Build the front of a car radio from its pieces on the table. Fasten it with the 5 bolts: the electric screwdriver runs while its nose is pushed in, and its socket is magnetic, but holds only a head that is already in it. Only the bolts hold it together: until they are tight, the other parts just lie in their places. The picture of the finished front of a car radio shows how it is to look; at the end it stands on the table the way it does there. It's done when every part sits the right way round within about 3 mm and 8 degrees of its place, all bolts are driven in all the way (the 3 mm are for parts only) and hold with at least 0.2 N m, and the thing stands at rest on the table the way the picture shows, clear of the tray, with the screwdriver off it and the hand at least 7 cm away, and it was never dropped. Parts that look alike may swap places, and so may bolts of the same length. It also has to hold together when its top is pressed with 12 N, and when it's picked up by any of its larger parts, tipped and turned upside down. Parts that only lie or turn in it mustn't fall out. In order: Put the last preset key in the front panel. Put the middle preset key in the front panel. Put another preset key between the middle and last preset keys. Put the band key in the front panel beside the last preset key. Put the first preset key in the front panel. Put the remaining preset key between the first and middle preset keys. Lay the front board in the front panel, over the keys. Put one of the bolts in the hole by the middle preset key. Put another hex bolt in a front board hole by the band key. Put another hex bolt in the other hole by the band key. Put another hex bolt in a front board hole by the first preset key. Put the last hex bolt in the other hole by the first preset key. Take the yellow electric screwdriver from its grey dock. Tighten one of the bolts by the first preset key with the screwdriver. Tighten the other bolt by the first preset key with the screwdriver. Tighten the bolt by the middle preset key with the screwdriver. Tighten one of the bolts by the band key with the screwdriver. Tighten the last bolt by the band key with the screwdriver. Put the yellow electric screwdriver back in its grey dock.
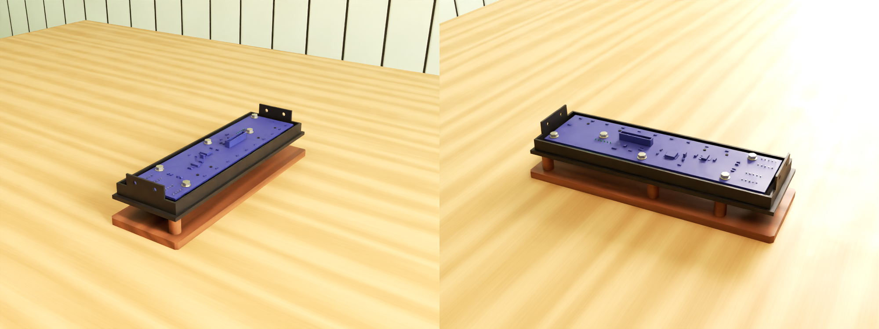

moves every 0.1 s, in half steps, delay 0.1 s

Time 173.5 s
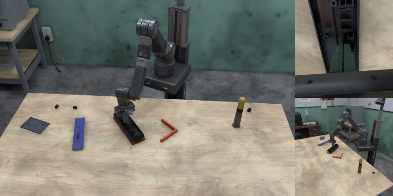C540 R466827590499600505413502450001e501694630

R501502502
R501504502
R500506500
R500506500
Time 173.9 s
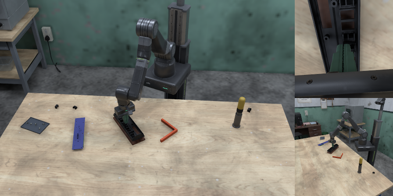C540 R466828590500600504413502450001e500694630

R500506503
R500508503
R501508502
R501506502
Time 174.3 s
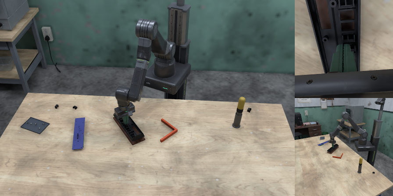C540 R466830590500600504413502450001e500696629

hold
hold
R501500502502500499500
hold
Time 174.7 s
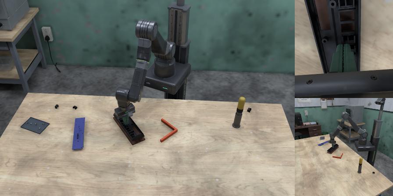C540 R466831590500600504413502450001e500696628

hold
hold
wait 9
R501498502
R501498502500500500514
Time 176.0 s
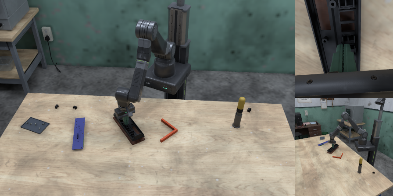C540 R466831590500600505413503450001e500696628

R501498502500500500508
hold
hold
hold
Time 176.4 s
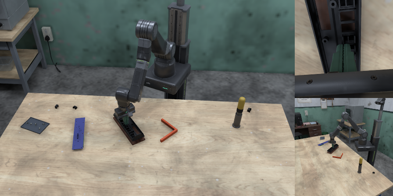C540 R466831590500600505413503450003e500696628

hold
hold
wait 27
R500496503
R500488503
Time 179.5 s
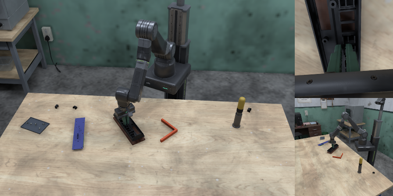C540 R466830590500600505413503450007e500696628

R501478502
R504466502
R512456503500500500505
R531454512
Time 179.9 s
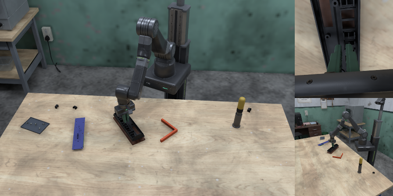C540 R467825590500600505413503450007e501693631

R554458522503498500504
R575468534504496499500
R589476539504496499500
R591480539503496500500
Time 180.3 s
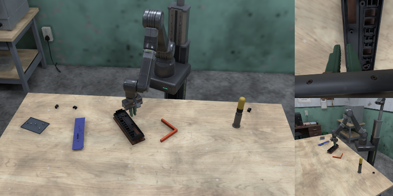C540 R480817595500600507414504449011e509685637

R593480538504494502503
R596480535503492500500
R600480533503490500505
R600484533501488502500
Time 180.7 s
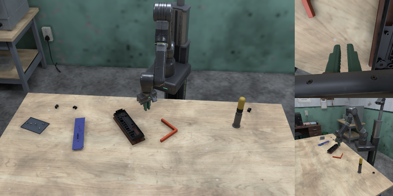C540 R500813603498600509417504444011e521679645

R600488533501486502507
R601490532500484500500
R599490529498484501500
R599490529497484500500
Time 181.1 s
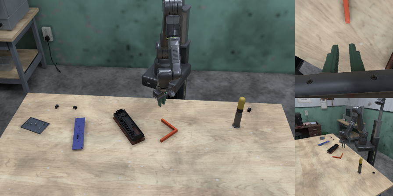C540 R522810610495599509424502436018e534674652

R600492528497482500504
R600494523497482500500
R600496520494482499500
R600498520493484498500
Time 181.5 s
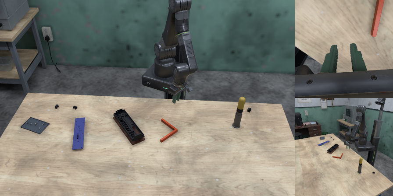C540 R544809615493600506433499426022e544672660

R598500521495484496503
R600502518495484496500
R602502514495486496500
R602502514495488494500
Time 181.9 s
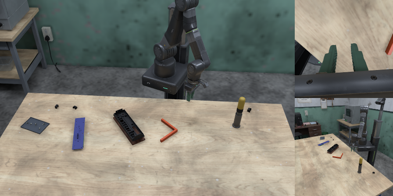C540 R566809619493600500442496419025e554672665

R602502514495490494504
R604504512495490494500
R604508510494492492500
R605510507494496492500
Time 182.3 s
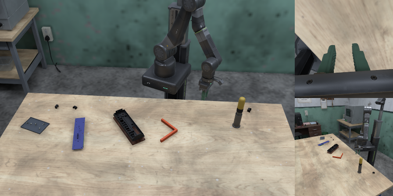C540 R588810622497600496448495415029e564674668

R606510506494498492503
R606514506496498491500
R605516504494500489500
R601516502494502489500
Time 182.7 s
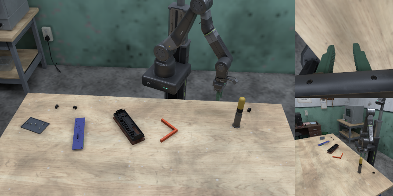C540 R612813624502600492449494414032e575678670

R598518501496502488504
R597520500496502488500
R598522497496504488500
R599520496498506487500
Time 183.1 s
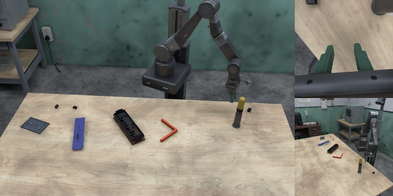C540 R633817624510599488447495415036e587684670

R599520496498508487503
R595522494498508487500
R582520493497506490500
R558514494498504491500
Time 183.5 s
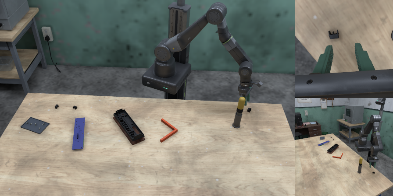C540 R655822623517597486442498418039e598693670

R535508497500502493500
R514502499
R502498499499500498504
hold
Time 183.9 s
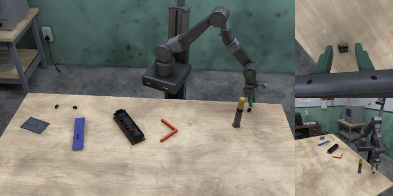C540 R662824622520597485441500419039e602698670

hold
hold
R500500500500500500503
R498498501500500500497
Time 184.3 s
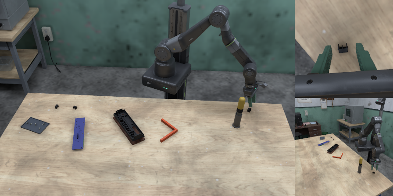C540 R662824622521597485441500419043e602698670

R497498500
hold
hold
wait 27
R498500501502500503500
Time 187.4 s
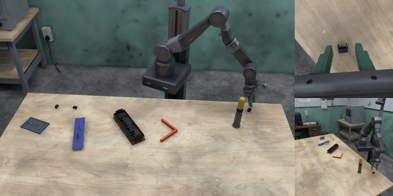C540 R662824622520597485441500419040e602698670

R498502504503500508500
R498506504508500514500
R495508504512500523500
R495512504516498528500
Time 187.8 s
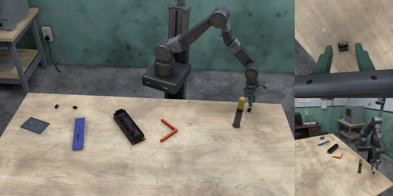C540 R662825623515598488441499419040e604699669

R496514505518498531500
R495514506521498532500
R495514506522496529503
R496516505523496528500
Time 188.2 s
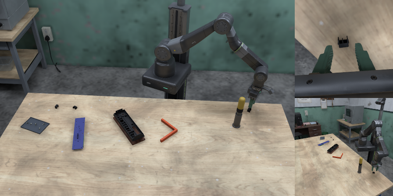C540 R661828624492600501443496418040e610708666

R495516504522496526500
R495512504517498520500
R497506502512498513496
hold
